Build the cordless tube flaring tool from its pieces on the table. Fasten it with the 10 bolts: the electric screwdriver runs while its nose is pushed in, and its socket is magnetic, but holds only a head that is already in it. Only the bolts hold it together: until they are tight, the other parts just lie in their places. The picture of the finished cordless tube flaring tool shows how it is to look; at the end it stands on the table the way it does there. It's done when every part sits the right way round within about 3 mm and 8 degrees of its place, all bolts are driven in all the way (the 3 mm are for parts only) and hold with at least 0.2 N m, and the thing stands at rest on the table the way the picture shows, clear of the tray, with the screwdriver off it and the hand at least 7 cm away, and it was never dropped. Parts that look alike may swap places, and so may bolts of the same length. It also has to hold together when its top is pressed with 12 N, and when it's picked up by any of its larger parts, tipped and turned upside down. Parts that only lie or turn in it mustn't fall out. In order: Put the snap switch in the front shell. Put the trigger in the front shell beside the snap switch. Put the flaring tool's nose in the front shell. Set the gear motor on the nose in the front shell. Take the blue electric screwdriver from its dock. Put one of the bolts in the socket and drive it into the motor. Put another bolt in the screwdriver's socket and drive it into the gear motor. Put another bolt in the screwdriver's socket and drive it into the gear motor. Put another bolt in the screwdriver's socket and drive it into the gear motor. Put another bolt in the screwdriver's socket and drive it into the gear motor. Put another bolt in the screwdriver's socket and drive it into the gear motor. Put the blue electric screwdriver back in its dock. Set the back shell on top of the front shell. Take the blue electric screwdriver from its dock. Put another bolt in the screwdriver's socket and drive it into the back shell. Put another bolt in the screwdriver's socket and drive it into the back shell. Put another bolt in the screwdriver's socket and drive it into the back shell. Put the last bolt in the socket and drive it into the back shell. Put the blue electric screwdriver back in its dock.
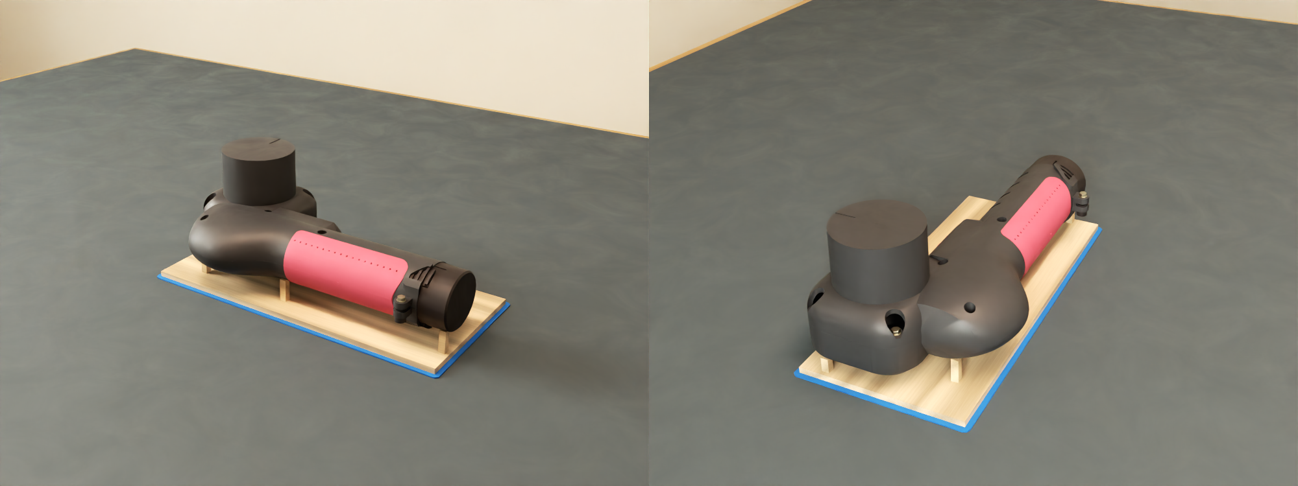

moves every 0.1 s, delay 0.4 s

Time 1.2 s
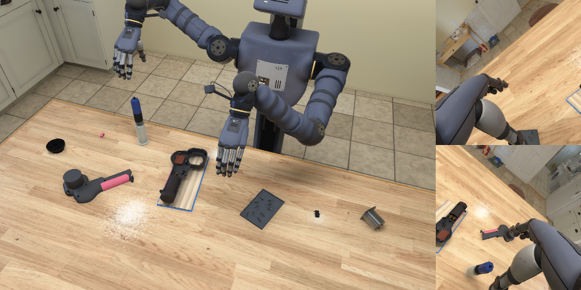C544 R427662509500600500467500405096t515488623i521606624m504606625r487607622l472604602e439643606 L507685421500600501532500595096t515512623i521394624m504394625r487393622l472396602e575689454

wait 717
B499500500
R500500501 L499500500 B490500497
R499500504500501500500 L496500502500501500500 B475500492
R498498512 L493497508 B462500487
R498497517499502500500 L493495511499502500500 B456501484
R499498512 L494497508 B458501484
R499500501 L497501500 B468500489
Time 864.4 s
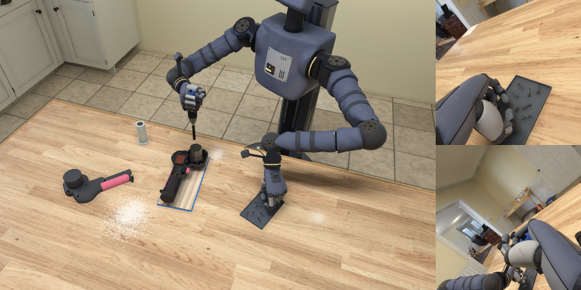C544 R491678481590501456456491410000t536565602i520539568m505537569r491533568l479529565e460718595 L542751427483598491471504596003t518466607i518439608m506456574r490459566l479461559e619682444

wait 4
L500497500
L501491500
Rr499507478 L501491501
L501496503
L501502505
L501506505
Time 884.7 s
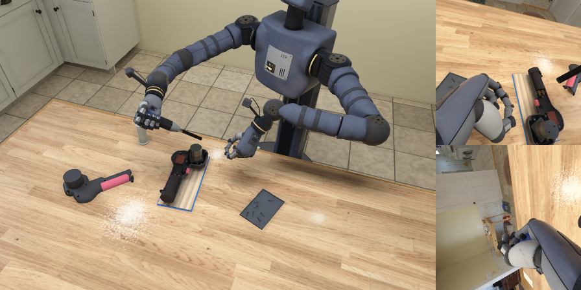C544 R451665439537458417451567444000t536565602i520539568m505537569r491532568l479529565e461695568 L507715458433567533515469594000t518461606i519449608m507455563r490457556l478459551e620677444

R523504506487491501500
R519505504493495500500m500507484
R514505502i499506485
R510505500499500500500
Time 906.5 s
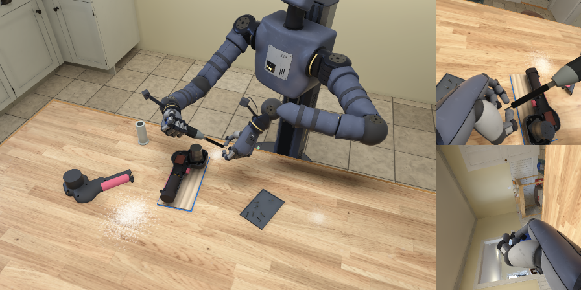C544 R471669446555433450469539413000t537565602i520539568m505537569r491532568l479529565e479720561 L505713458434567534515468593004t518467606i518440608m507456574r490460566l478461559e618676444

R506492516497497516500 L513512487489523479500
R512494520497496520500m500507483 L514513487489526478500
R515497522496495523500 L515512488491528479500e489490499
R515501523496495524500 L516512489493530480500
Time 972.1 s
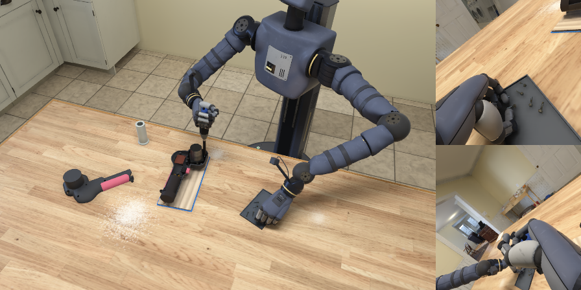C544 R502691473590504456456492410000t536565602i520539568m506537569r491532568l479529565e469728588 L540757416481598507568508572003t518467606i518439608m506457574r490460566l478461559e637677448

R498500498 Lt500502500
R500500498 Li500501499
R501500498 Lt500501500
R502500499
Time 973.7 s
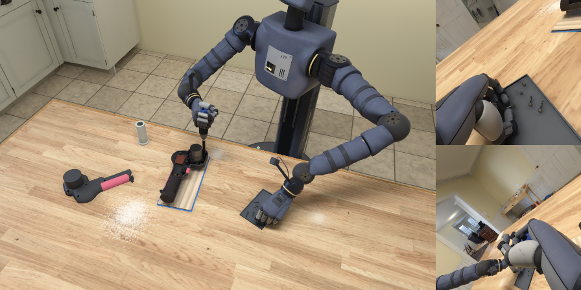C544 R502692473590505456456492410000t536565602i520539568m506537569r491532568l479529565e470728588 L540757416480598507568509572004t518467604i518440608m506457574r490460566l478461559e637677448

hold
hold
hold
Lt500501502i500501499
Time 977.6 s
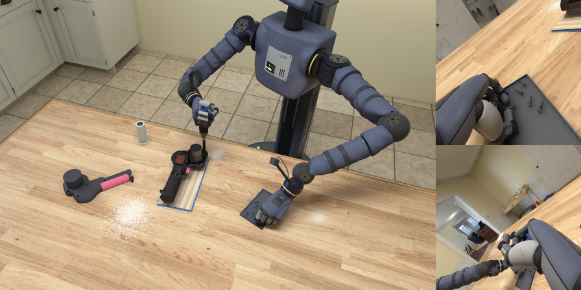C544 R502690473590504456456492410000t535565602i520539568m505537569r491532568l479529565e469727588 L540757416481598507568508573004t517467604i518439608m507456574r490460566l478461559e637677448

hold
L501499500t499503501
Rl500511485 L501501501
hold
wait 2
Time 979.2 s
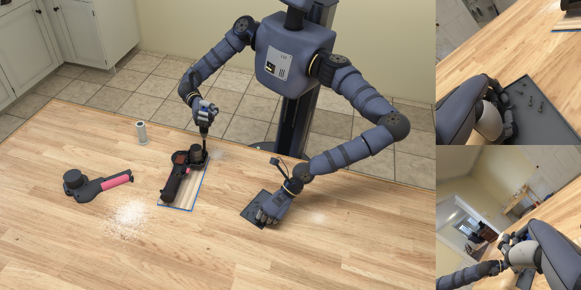C544 R502690473590504456456492410000t536565602i520539568m505537569r491532568l479529565e469727588 L540757416481598507568508573007t517470604i518439608m507456574r490460566l478461559e637677448

Lt500503502
hold
Rl499511485 Lt500504502
Ri500506486
Lt500504502
Rr499507479 Lt500503501
Lt500504502
Lt500503501
Lt500505502
Lt500504501
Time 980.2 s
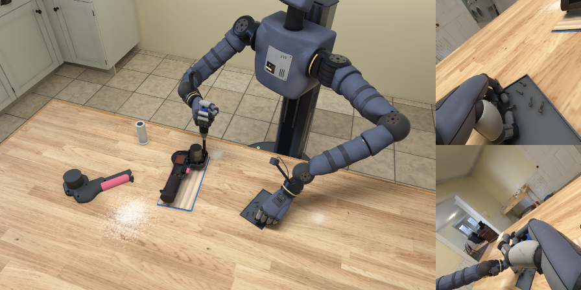C544 R502690473590504456456492410000t535565602i520539568m505537569r491532568l479529565e469727588 L540757416481598507568508572009t517472604i518439608m507456574r490460566l478461559e637677448

R500500500 Lt500505502
R500502500 Lt500503502
R500503500
R501502500
R501502500 Lt500503502
R500502501
R499501501
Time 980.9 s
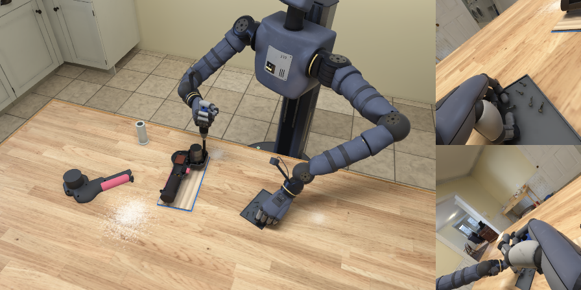C544 R502690473590504456456492410000t535565602i520539568m505537569r491532568l479529565e469727588 L540757416481598507568508572011t517474604i518439608m507456574r490460566l478461559e637677448

R498500500
R498500499
R500500498m499507484
R501499498
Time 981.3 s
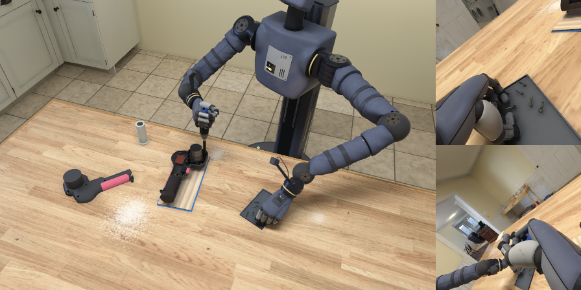C544 R502691473590504456456492410000t536565602i520539568m505537569r491532568l479529565e470728588 L540757416481598507568508572011t517473604i518439608m507456574r490460566l478461559e637677448

R502499499
R502499501
R501500503e498497504
R499500503
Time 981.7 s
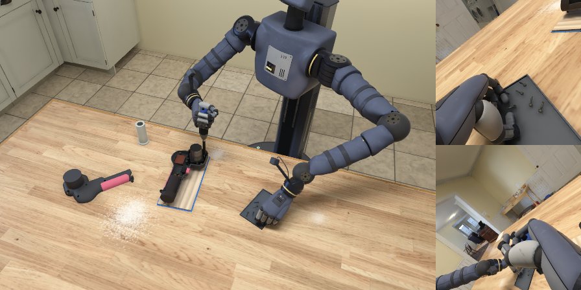C544 R502692473590504456456492410000t535565602i520539568m505537569r491532568l479529565e470728588 L540757416481598507568508572011t517473604i518439608m507456574r490460566l478461559e637677448

R498500501
R497500500
R499500498m500507483
R500500497 Lt501503502
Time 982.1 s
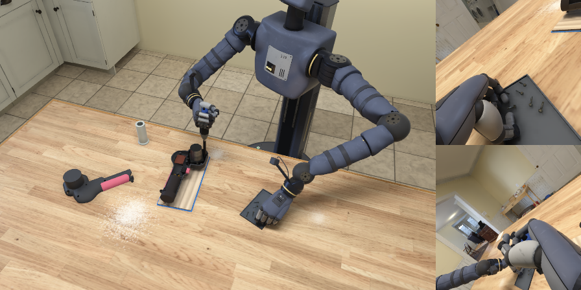C544 R502692473590505456456492410000t536565602i520539568m505537569r491532568l479529565e469727588 L540757416481598507568508572011t517473604i518439608m507456574r490460566l478461559e637677448

R502501498501500502500
R502500499
R501500500l499511484
R499500501
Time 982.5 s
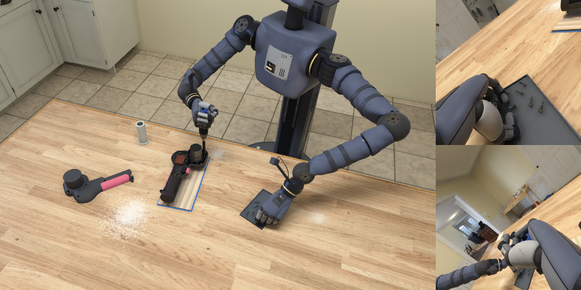C544 R502692473590504456456492410000t535565602i520539568m505537569r491532568l479529565e470728588 L540757416481598507568508573011t517473604i518439608m507456574r490460566l478461559e637677448

hold
hold
hold
Rm500507484l500511484
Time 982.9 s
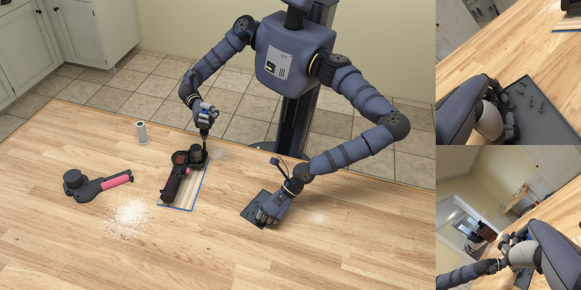C544 R502692473590505456456493410000t535565602i520539568m505537569r491532568l479529565e470727588 L540757416481598507568508572011t518473605i518439608m507456574r490460566l478461559e637677448

hold
hold
hold
hold
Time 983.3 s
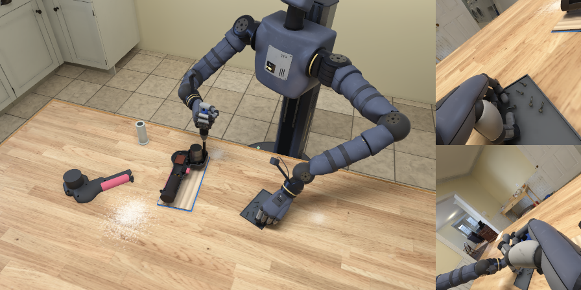C544 R502692473590505456456492410000t536565602i520539568m505537569r491532568l479529565e470728588 L540757416481598507568508572011t518473605i518439608m507456574r490460566l478461559e637677448

hold
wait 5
Rm501507484l499511485
hold
hold
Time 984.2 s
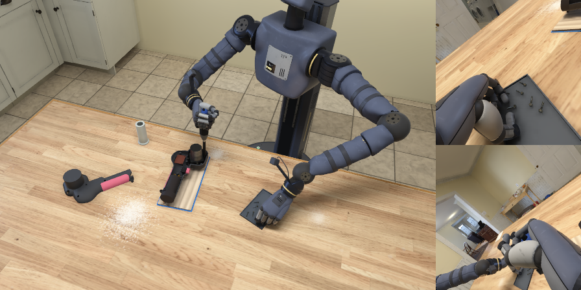C544 R502692473590505456456492410000t536565602i520539568m505537569r491532568l479529565e470728588 L540757416481598507568508572011t518473605i518439608m507456574r490460566l478461559e637677448

hold
hold
Rm500507484
hold
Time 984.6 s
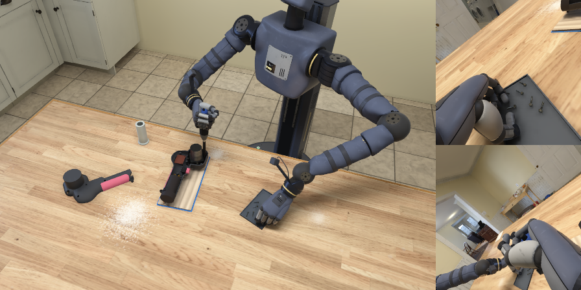C544 R502692473590505456456492410000t536565602i520539568m506537569r491532568l479529565e470728588 L540757416481598507568508572011t518473605i518439608m507456574r490460566l478461559e637677448

Rl500511485
hold
hold
hold
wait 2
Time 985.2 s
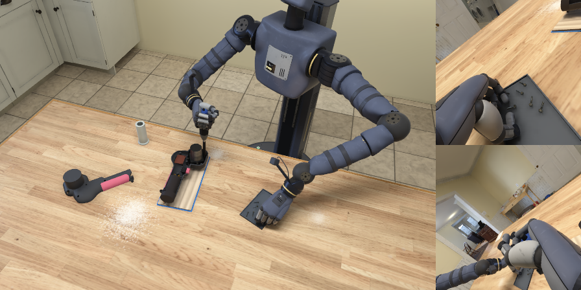C544 R502692473590505456456492410000t536565602i520539568m506537569r491532568l479529565e470728588 L540757416481598507568508572011t518473605i518439608m507456574r490460566l478461559e637677448

Rm499507484
hold
R500500500 Lt499501502i500505500
R500503500 Lt499499502
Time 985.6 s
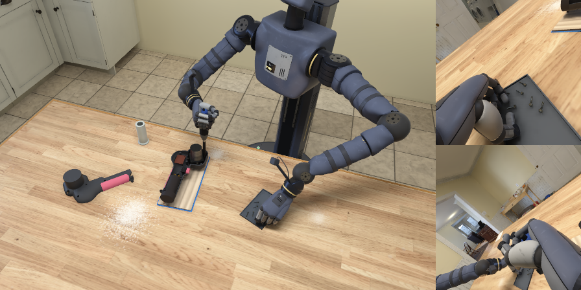C544 R502692473590505456456492410000t536565602i520539568m506537569r491532568l479529565e470728588 L540757416481598507568508572011t518473605i518439608m507456574r490460566l478461559e637677448

R500506500 Lt500498502i501505500
R500507500 Lt500497502i501505500
R499507499 Lt500496501i500505500
R499509499m500507484l499511485 Lt500496501i500504500
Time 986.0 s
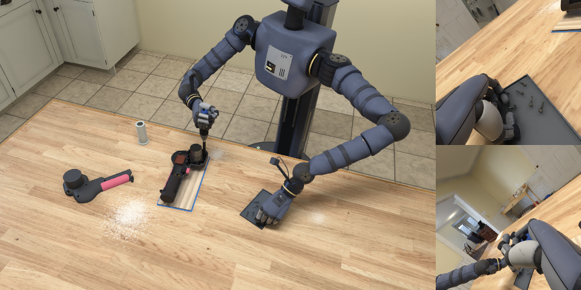C544 R502693473590505456456492410000t536565602i520539568m505537569r491532568l479529565e470728588 L540757416481598507568508572009t518473605i518441608m507456574r490460566l478461559e637677448

R498509499 Lt500496501
Lt500496501
Lt500496501
Lt499496501
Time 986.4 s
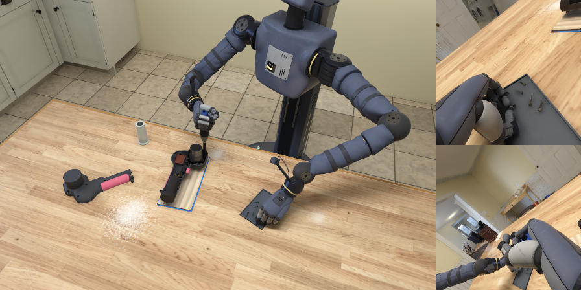C544 R502695473590505456456492410000t536565602i520539568m505537569r491532568l479529565e471729589 L541757417481598507568508573001t518468605i519448608m507456574r490460566l478461559e637677448

L499502499t499496501
L500498499
L500493499t500501500i500502499
R498506499 L499488500t501495496i501507495m500500498r500500498l500500499
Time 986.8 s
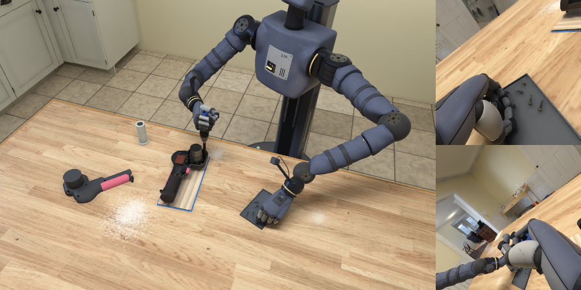C544 R502695473590506456456492410000t536565602i520539568m505537569r491532568l479529565e471729589 L541757416480598507568508573000t518463605i519448608m507456574r490460566l478461559e637677448

R498506500 L498487501t502490493i503512492m500500497r500500497l501500497
L498490500t502487492i503513491m500500497
L499493498m500500497r500500497l501499497
Lm500500497r500500497l501499497
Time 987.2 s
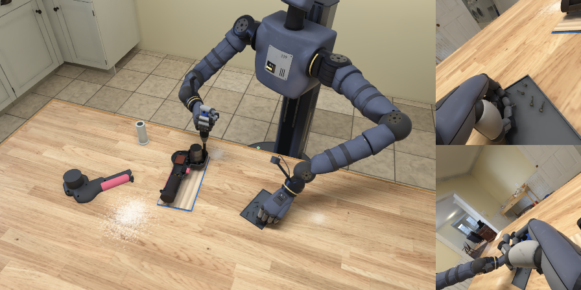C544 R502695473590506456456492410000t536565602i520539568m505537569r491532568l479529565e471729589 L541754416480598507568508573000t517462606i519449608m507456574r490460566l478461559e638676449

R499506500 L499499500t502486492m500500497
L499500500m500500497r500500497l500500498
Lm500500497l500500498
Lm500500497r500499497l500500498
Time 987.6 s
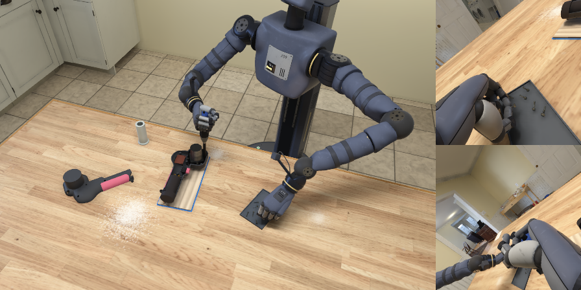C544 R502695473590505456456492410000t536565602i520539568m505537569r491532568l479529565e471729589 L541751416480598507568509573000t518462606i519449608m507456570r490460562l479461556e639675449

Lm500500497l500499498
R498506501 Lm500500497
Lm500499498r499499499
Rl499511484 Ll500499499
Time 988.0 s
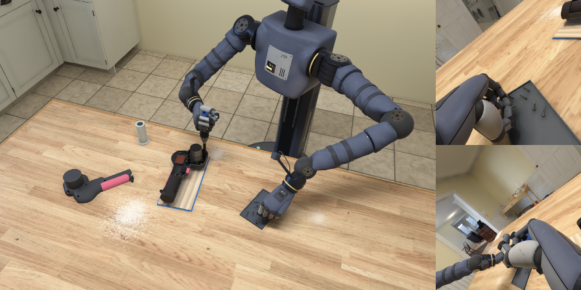C544 R502696473590506456456492410000t536565602i520539568m505537569r491532568l479529565e471729589 L541751416480598507568508573000t518461606i519449608m507456566r491460559l479460553e639675449

Lr499499499
R498506500 Lr500499499
Lr500498499
hold
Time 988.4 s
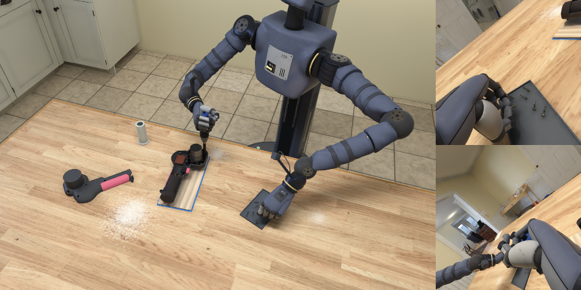C544 R502696473590506456456492410000t536565602i520539568m505537569r491532568l479529565e471729589 L541751416481598507568508573000t518461606i519449608m507455563r490459557l479459551e639675449

Rm500507484
hold
R498506500l500511484
hold
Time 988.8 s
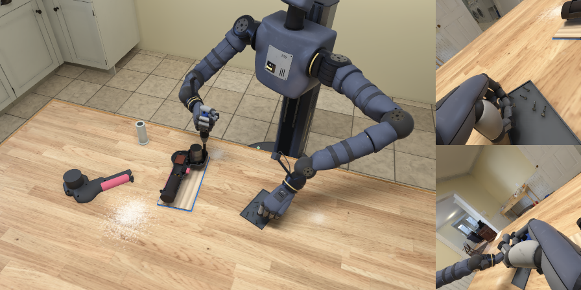C544 R502696473590506456456492410000t536565602i520539568m505537569r491532568l479529565e471729589 L541751416481598507568508573000t518461606i519449608m507455563r490457556l478458551e639675449

R499506499 Lt502486491
hold
R499506500
R498506500
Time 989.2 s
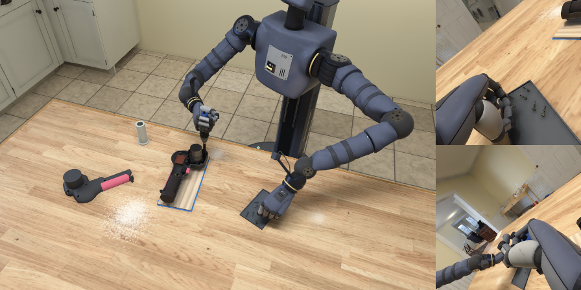C544 R502696473590505456456492410000t536565602i520539568m505537569r491532568l479529565e471729589 L541751416481598507568508573000t518461606i519449608m507455563r490457556l478458551e639675449

hold
R498506501
R498506501 Li503512492
R497506500
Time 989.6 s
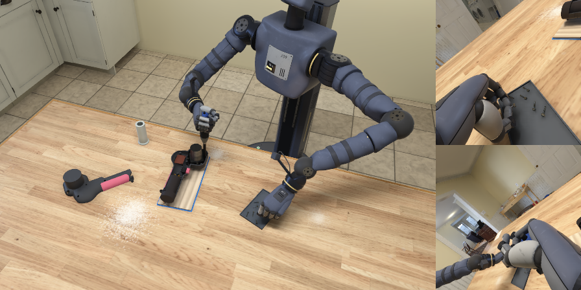C544 R502696473590506456456492410000t536565602i520539568m505537569r491532568l479529565e471729589 L541751416481598507568508573000t518461606i519449608m507455563r490457556l478458551e639675449

hold
hold
hold
hold
